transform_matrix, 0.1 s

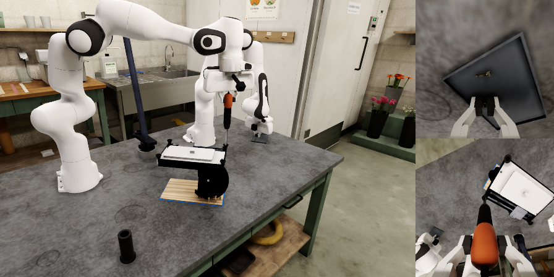R 477 128 401, 2 -1 -100, -34 -94 0, 34. L 219 686 16, 0 0 -100, 100 -1 0, 6. Camera 1133 -550 649, -69 60 -41, 65 76 2
right matrix: 0.940 -0.339 0.024 0.477 -0.339 -0.941 -0.009 0.128 0.026 0.000 -1.000 0.401; gripper: 0.034
left matrix: 0.005 1.000 -0.001 0.219 1.000 -0.005 0.001 0.686 0.001 -0.001 -1.000 0.016; gripper: 0.006

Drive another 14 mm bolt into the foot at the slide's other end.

right matrix: 0.940 -0.340 0.023 0.477 -0.340 -0.941 -0.007 0.128 0.024 -0.001 -1.000 0.397; gripper: 0.000
left gripper: 0.000
